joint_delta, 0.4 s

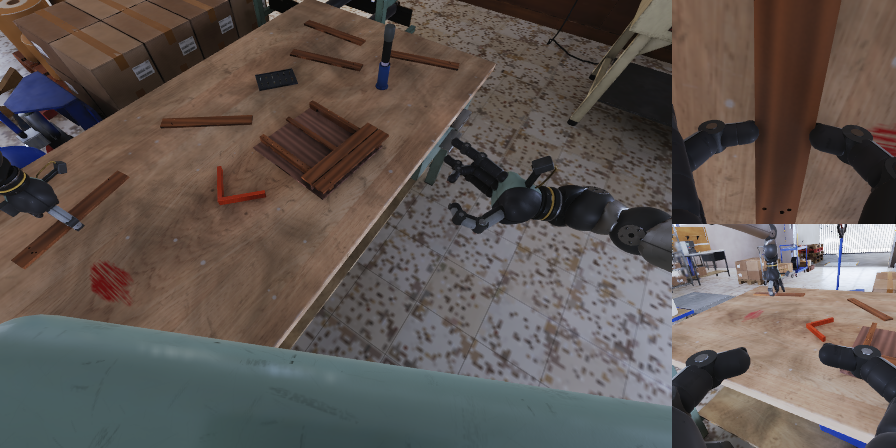R joints 61 71 -93 105 2 55 151, 471 -146 272, 2 100 0, 100 -2 0, 48, tips 0 -33 129, 23 103 129, 0 32 130, -23 103 129. L joints 73 71 -97 44 -70 13 135, 419 725 61, 1 -1 -100, -34 -94 0, 35, tips 0 27 129, 23 -89 140, 0 -25 130, -23 -89 140. Torso joints 748. Base. Camera 121 11 699, 51 7 -86, 14 -99 0

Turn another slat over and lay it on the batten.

R499495502504499490499501t500500500r500499501 L551533510595426526330485t500485493i500500500m500523489r500500500 B500500500
